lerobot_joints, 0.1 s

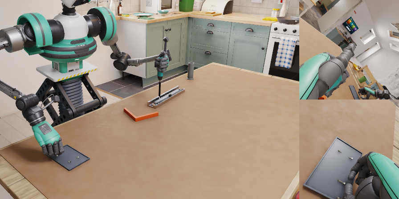R joints 38 84 -55 103 72 -38 26, 462 -396 23, -13 11 -99, 99 2 -13, 1, tips 17 35 106, 18 59 108, 6 43 74, -10 40 66, -21 39 60. L joints -1 28 21 111 117 -72 20, 418 217 248, -17 -98 4, -98 17 -1, 0, tips 65 -96 79, 22 -46 81, 5 -44 81, -12 -37 78, -29 -51 78. Torso joints 238. Base. Camera 1334 -843 658, -60 69 -41, 75 66 1
{"right_j1.pos": 38.2, "right_j2.pos": 83.8, "right_j3.pos": -55.1, "right_j4.pos": 103.1, "right_j5.pos": 71.9, "right_j6.pos": -37.9, "right_j7.pos": 25.6, "right_grip.pos": 1, "right_thumb_x.pos": 17.3, "right_thumb_y.pos": 35.2, "right_thumb_z.pos": 106.2, "right_index_x.pos": 18.2, "right_index_y.pos": 58.8, "right_index_z.pos": 108.1, "right_middle_x.pos": 6.4, "right_middle_y.pos": 43.5, "right_middle_z.pos": 74.0, "right_ring_x.pos": -10.0, "right_ring_y.pos": 40.0, "right_ring_z.pos": 66.0, "right_little_x.pos": -21.3, "right_little_y.pos": 39.4, "right_little_z.pos": 59.6, "left_j1.pos": -1.1, "left_j2.pos": 27.7, "left_j3.pos": 21.0, "left_j4.pos": 110.7, "left_j5.pos": 116.5, "left_j6.pos": -71.6, "left_j7.pos": 20.5, "left_grip.pos": 0, "left_thumb_x.pos": 64.7, "left_thumb_y.pos": -95.6, "left_thumb_z.pos": 79.3, "left_index_x.pos": 21.5, "left_index_y.pos": -46.1, "left_index_z.pos": 81.3, "left_middle_x.pos": 4.9, "left_middle_y.pos": -43.8, "left_middle_z.pos": 81.4, "left_ring_x.pos": -11.6, "left_ring_y.pos": -37.1, "left_ring_z.pos": 78.0, "left_little_x.pos": -29.3, "left_little_y.pos": -50.6, "left_little_z.pos": 77.5, "t1.pos": 237.9, "forward.pos": 0.0, "left.pos": 0.0, "turn_left.pos": 0.0}

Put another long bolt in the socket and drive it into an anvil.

{"right_j1.pos": 38.1, "right_j2.pos": 83.9, "right_j3.pos": -55.1, "right_j4.pos": 103.1, "right_j5.pos": 71.9, "right_j6.pos": -38.0, "right_j7.pos": 25.6, "right_grip.pos": 1, "right_thumb_x.pos": 17.2, "right_thumb_y.pos": 35.3, "right_thumb_z.pos": 106.2, "right_index_x.pos": 17.6, "right_index_y.pos": 59.3, "right_index_z.pos": 107.3, "right_middle_x.pos": 6.2, "right_middle_y.pos": 43.7, "right_middle_z.pos": 73.6, "right_ring_x.pos": -10.0, "right_ring_y.pos": 39.9, "right_ring_z.pos": 66.0, "right_little_x.pos": -20.8, "right_little_y.pos": 39.5, "right_little_z.pos": 59.0, "left_j1.pos": -1.2, "left_j2.pos": 27.8, "left_j3.pos": 20.9, "left_j4.pos": 110.5, "left_j5.pos": 116.3, "left_j6.pos": -71.7, "left_j7.pos": 20.0, "left_grip.pos": 0, "left_thumb_x.pos": 64.4, "left_thumb_y.pos": -95.5, "left_thumb_z.pos": 79.7, "left_index_x.pos": 21.7, "left_index_y.pos": -46.8, "left_index_z.pos": 79.2, "left_middle_x.pos": 4.9, "left_middle_y.pos": -44.3, "left_middle_z.pos": 78.5, "left_ring_x.pos": -11.7, "left_ring_y.pos": -37.9, "left_ring_z.pos": 74.5, "left_little_x.pos": -29.3, "left_little_y.pos": -50.4, "left_little_z.pos": 77.1, "t1.pos": 238.0, "forward.pos": 0.0, "left.pos": 0.0, "turn_left.pos": 0.0}
